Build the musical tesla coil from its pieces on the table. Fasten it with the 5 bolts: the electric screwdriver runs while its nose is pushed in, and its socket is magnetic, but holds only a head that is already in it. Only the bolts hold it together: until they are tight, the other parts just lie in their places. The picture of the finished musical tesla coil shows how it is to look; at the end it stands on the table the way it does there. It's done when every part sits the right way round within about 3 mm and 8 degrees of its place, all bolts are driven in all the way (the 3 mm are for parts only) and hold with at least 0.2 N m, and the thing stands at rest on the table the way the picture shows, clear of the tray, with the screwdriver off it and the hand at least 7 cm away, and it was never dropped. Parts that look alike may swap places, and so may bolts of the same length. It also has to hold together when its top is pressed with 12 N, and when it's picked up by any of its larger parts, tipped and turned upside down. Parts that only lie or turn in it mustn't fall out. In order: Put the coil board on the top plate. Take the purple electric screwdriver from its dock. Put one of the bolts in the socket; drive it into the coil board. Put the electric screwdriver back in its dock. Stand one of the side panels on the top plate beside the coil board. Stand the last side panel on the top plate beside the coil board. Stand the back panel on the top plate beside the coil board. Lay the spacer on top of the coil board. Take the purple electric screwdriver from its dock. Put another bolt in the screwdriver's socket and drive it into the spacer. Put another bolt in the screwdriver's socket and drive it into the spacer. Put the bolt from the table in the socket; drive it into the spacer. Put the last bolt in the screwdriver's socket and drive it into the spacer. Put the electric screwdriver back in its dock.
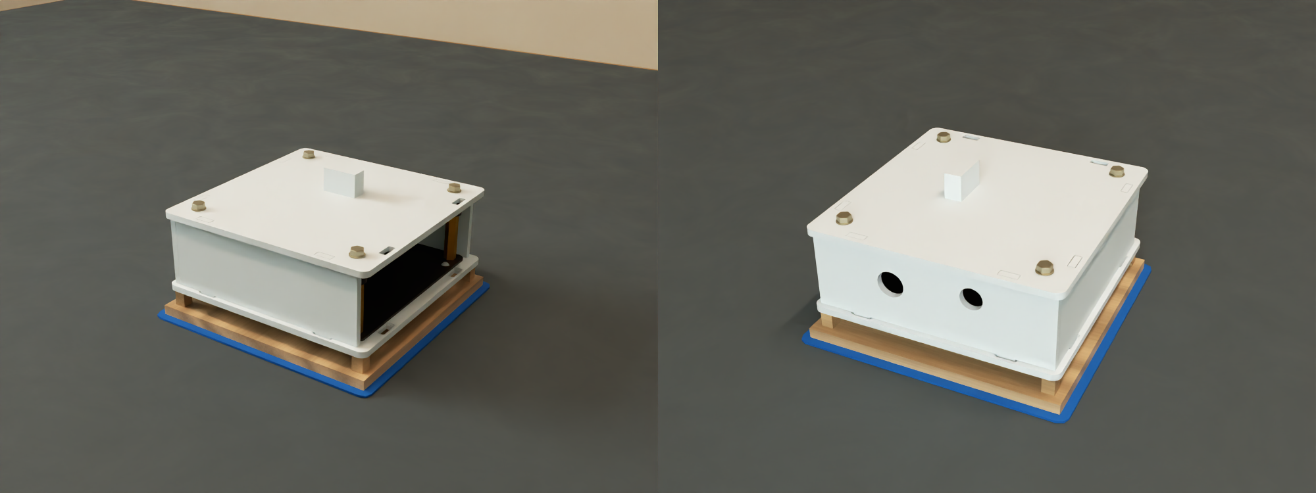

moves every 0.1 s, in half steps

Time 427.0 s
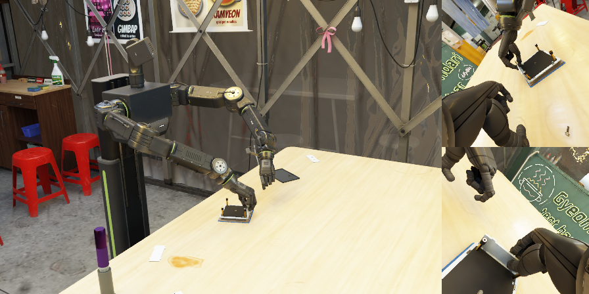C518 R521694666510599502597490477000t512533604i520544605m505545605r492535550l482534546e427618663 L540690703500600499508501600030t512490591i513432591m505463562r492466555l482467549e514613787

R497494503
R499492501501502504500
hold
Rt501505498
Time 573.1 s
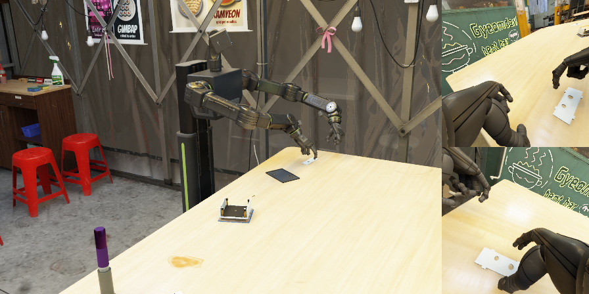C518 R607696815517596523566506425059t513505604i519576606m505578605r492534556l482533550e528632775 L638689831462591483458500591029t513490591i513432591m505463562r492466555l482467550e599636916

R489480483532516511500t500513500i501494499m500488500 L483498494501494499500
R489476480539518513500t500513500i501490500m500488500 L479500492501494499500
R488476478542518513500t500512500i500489500m500488500 L475502491503492497500
R489476477543520514500t500505500i500488500m500488500 L471502489502490496500
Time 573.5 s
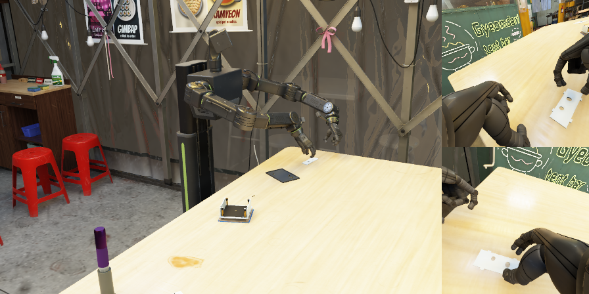C518 R605692813514590541557526422033t513519604i520565606m505563605r492534556l482533550e524632770 L636689830463591482454499589029t513490591i513432591m505463562r492466555l482467550e599635917

R489478477543520514500t500502500m500495500 L465502486503488494500
R489478477545520516500t500502500i500494500m500495500 L461502482503486494500
R487478477546520514500t500501500i500498500m500499500 L458500479504486496500
R485476478546520514500t500503499i500498499m500498499r500500498l501500498 L455502479504484496500
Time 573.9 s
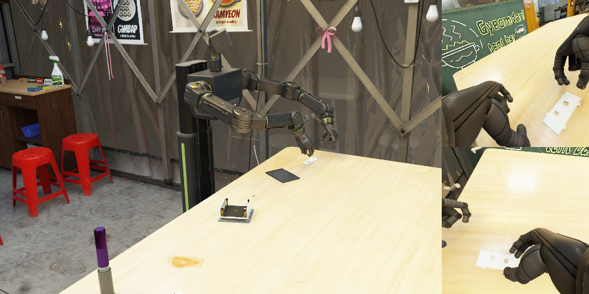C518 R604689810513579560546549426025t513521604i520558606m505558605r492534556l482533550e520633766 L630690827467593481448499585029t513490591i513432591m505463562r492466555l482467550e599634920

R485476478545520513500t500504499i500498499m500497499 L455502479504484496500
R487476480543520514500r500500497 L455502479503484494500
R486478483543520514500l500501498 L457500480503484494500
R485480481543520514500 L460502483503484494500
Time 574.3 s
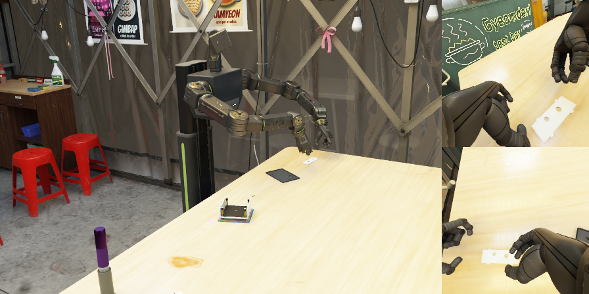C518 R602685807515563576533569436019t513524604i520557605m505555604r492534553l482533547e516635763 L624690824472594481440499580029t513490591i513432591m505463562r492466555l482467550e599633921

R485480481545520513500i500499500r500501499 L460502483504484496500
R484480480545520513500r500501499 L458502482504486496500
R485478481545520513500 L455502479504484496500
R484478482545520516500t500498501i500501501m500502501r500500502l500500502 L455502479503484494500
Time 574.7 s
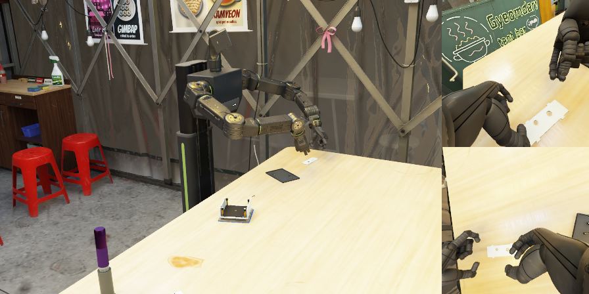C518 R600681805520547586523583449018t513524604i520556605m505555604r492535552l482534547e512638760 L619691821475595481434498576029t513490591i513432591m505463562r492466555l482467550e599634920

R485478481545520516500r500500502 L458502479504484493500
R484480482546520514500 L461502482504486496500
R484480482545520513500r500500502l500500501 L465502483504488496500
R484480482545520513500 L471500486503490497500
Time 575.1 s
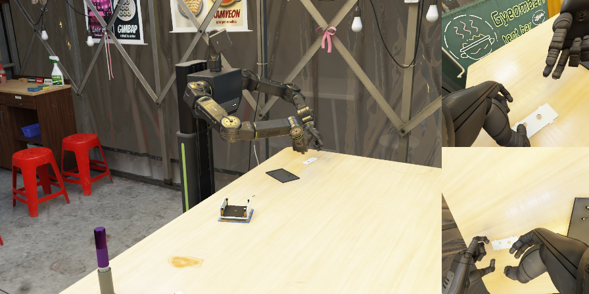C518 R598677802528524593510596473022t513522604i520557606m505557605r492534554l482534549e508641759 L612691818480596481428498569029t513490591i513432591m505463562r492466555l482467550e598636918

R484480482542518513500 L473500489502492496500
R484480482542518513500r500499501 L479500492503492497500e502504487
R486482485536516513500l500499501 L483500494
R490486490528512509500 L486500494501496499500
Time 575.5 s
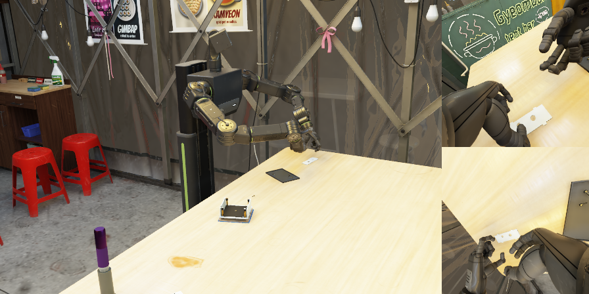C518 R596674800536506593502600493022t513522605i520557606m505557605r492534556l482533550e504644758 L609692817482597481425499566029t513490591i513432591m505463562r492466555l482467550e598638916

R493490493520508506500 L490500498
hold
hold
hold
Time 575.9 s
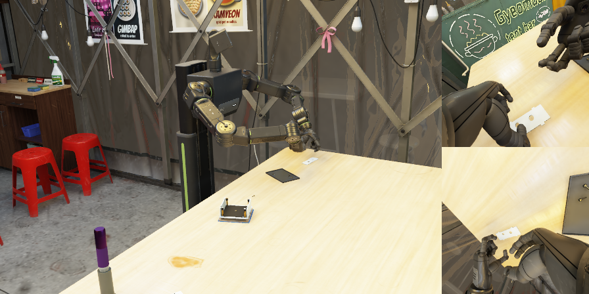C518 R596673799539500592499600500022t513522605i520557606m505557605r492533556l482533550e502645758 L608692817482597481425499566029t513490591i513432591m505463562r492466555l482467550e598638916

L497498500
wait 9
L499500501
L499506501
L500516500
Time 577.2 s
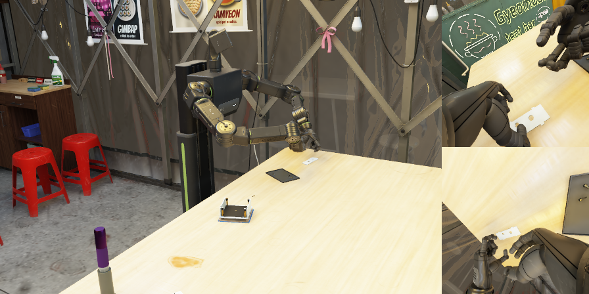C518 R596673799539500592499600500022t513522605i520557606m505557605r492533556l482533550e502646758 L608692817482597481425499566029t513490591i513432591m505463562r492466555l482467550e598638916

L497530500
L497544500
L497552500
L497554500
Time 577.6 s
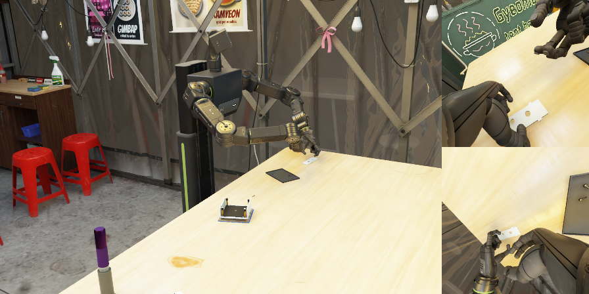C518 R596673799539500592499600500022t513522605i520557606m505557605r492533556l482533550e502646758 L608698816482597482425499566029t513490591i513432591m505463562r492466555l482467550e597641915

L499544501
L499532501
L499518501
hold
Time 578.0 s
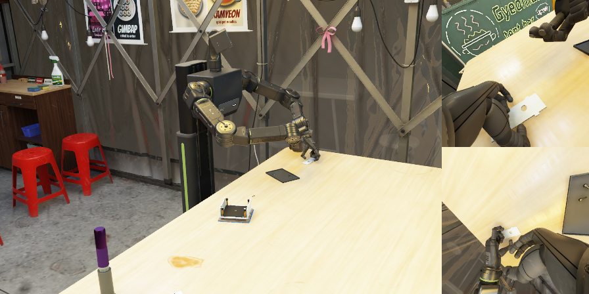C518 R596673799539500592499600500022t513522605i520557606m505557605r492533556l482533550e502645758 L608704816482597482425499566029t513490591i513432591m505463562r492466555l482467550e596644914

hold
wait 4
L499500501
L499502501
L499504501
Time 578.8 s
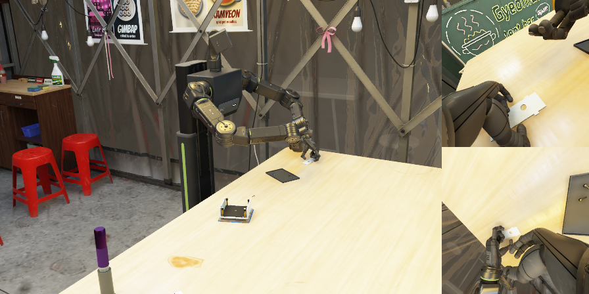C518 R596673799539500592499600500022t513522605i520557606m505557605r492533556l482533550e502646758 L608705816482597482425499566029t513490591i513432591m505463562r492466555l482467550e596644914

L499506501
L499508501
L497508500
L497498500t499500499
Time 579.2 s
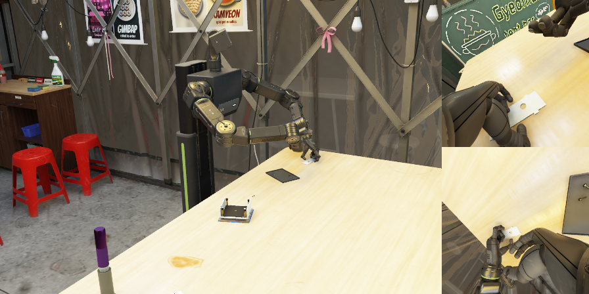C518 R596673799539500592500600500022t513522605i520557606m505557605r492533556l482533550e502645758 L608706817482597481425499566029t513489591i513432591m505463562r492466555l482467550e596644914

hold
Lt499500500
hold
L499498501
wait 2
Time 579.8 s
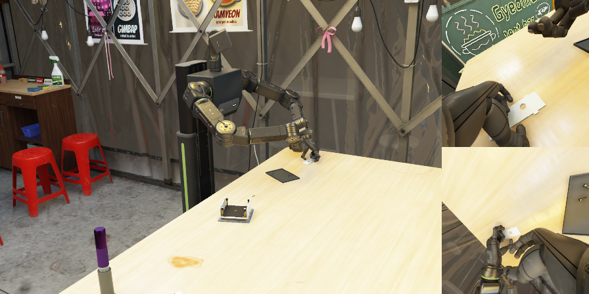C518 R596673799539500592499600500022t513522605i520557606m505557605r492533556l482533550e502646758 L608706817482597482425499566029t513489591i513432591m505463562r492466555l482467550e596644914

hold
L499500501
L497502500
Lt500499500i500502500
Lt501497500i500501500
Li500502500m500500499r500500499l500500499
Lt500496500i500502500m500500497r500500498l500500498
Lt500497500r500500497
Li500502500m500500497l500500498
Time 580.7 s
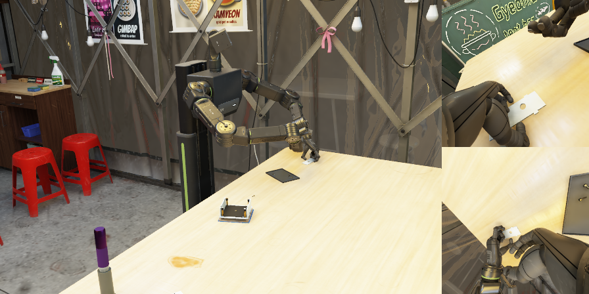C518 R596673799539500592499600500022t513522605i520557606m505557605r492533556l482533550e503646758 L608706816482597482425499566025t513486591i513434591m505463560r492466553l482467548e596645914

hold
Lr500499499l500499499
Lt500499500i500501500m500500499r500499499
L499502501
Lt500499500i500501500
Lt500498500i500502500
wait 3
Lt500499500i500501500
L499500501500502500500
L499500501500506500500
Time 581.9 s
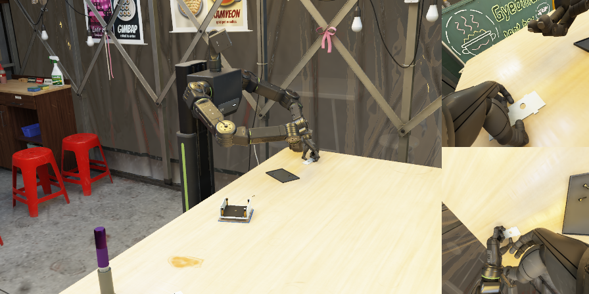C518 R596673799539500592499600500022t513522605i520557606m505557605r492533556l482533550e503646758 L608706817482597481425499566020t514483590i514437591m505463558r492466552l482466547e596645914

L499500501500516500500t500498500i500502500
L497498500500526500500
L497500500500536500500
L500498500500542500500
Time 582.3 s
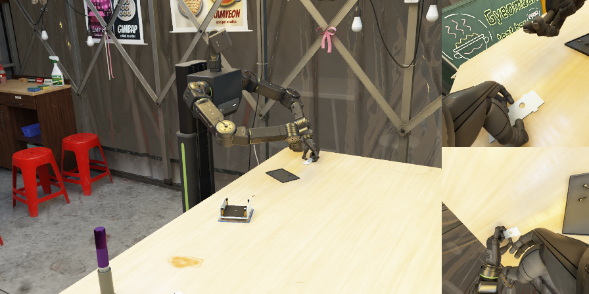C518 R596673799539500592499600500022t513522605i520557606m505557605r492533556l482533550e503646758 L608706817480597484433499574018t514482590i514438590m505463558r492466552l482466547e597643914

L500500500500546500500
L500498500500548500500
L500500500499548501500
L500498500499548501500
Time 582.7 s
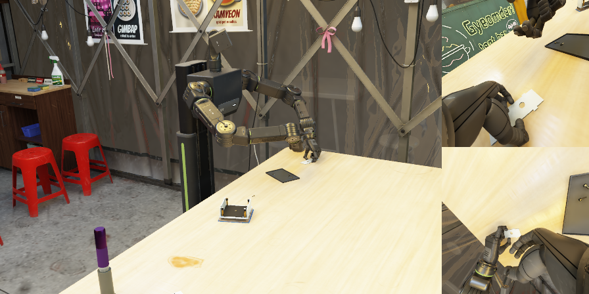C518 R596673799539500592499600500022t513522605i520557606m505557605r492533556l482533550e502646758 L608706817476597490454498589018t514482590i514438590m505463558r492466552l482466547e599638912

L500498500500548500500
L499500501499550499500
L497500500499552499500
L497500500499552501500
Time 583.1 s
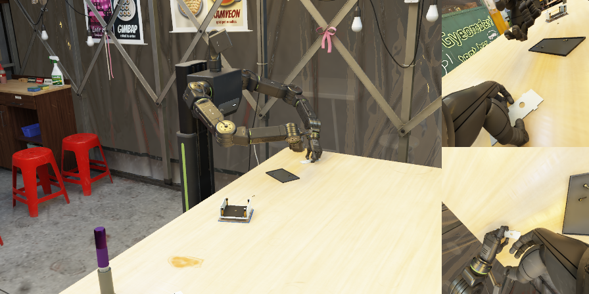C518 R596673799539500592499600500022t513522605i520557606m505557605r492533556l482533550e502646758 L608706817475597495476498597018t514482590i514438590m505463558r492466552l482466547e599637909

L497498500500550500500
L497498500500550500500
L497500500500550500500
L497500500500550500500
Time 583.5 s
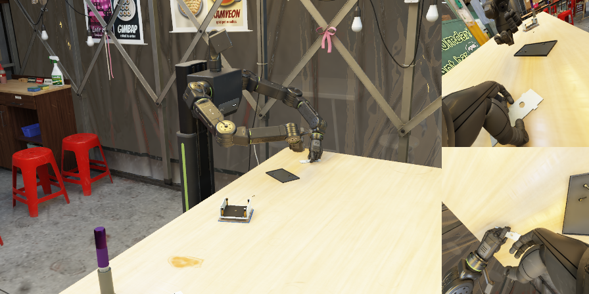C518 R596673799539500592499600500022t513522605i520557606m505557605r492533556l482533550e502646758 L608706817474597503507498600019t514482590i514438590m505463558r492466552l482466547e598640905

L497500500500548500500
L497500500500546500500
L497498500500540500500
L497498500500532500500
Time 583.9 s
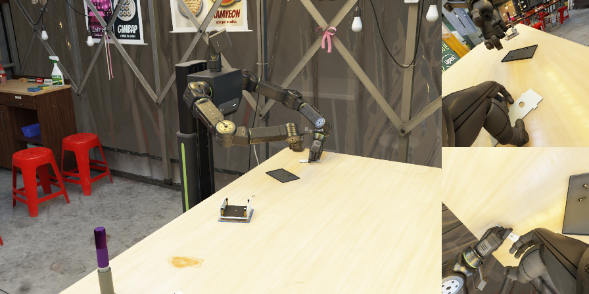C518 R596673799539500592499600500022t513522605i520557606m505557605r492533556l482533550e502645758 L608706817476597510532498595019t514482590i514438590m505463558r492466552l482466547e598642898

L497500500500520500500
hold
hold
L497500503500502500500
